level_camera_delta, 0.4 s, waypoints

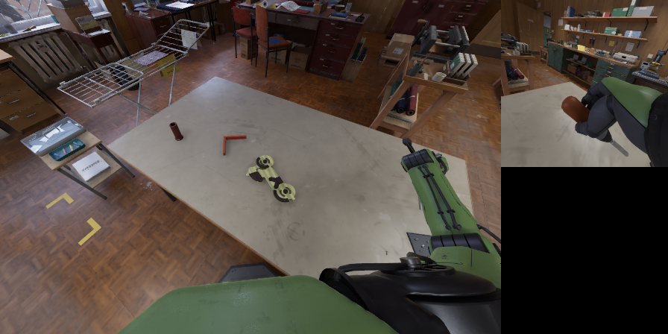R 682 549 400, 28 88 39, 96 -28 -8, 27, tips 15 25 124, 24 67 125, 6 68 125, -10 43 56. Base. Head -5 54. Camera 1458, 0 81 59, 100 0 0

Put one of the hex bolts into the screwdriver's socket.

R489525477485525517485t502529490i498485495m499486495r500500500 B500500500
